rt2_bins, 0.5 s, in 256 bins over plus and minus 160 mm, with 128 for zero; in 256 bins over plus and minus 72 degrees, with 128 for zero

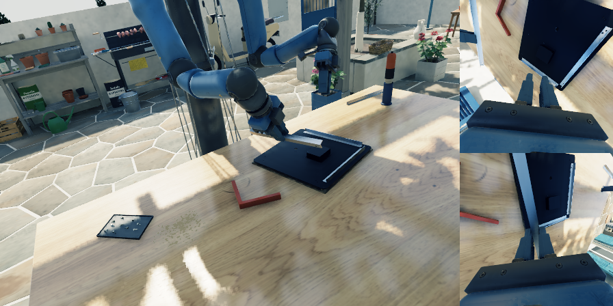R 570 -40 963, -12 53 -84, -28 79 54, 15. L 453 240 988, 37 -45 -82, -32 76 -56, 18. Base. Camera 1182 -474 1342, -80 35 -49, 47 87 -16

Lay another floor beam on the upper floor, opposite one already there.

0 98 207 112 145 137 133 222 133 54 119 109 131 115 191 128 128 128
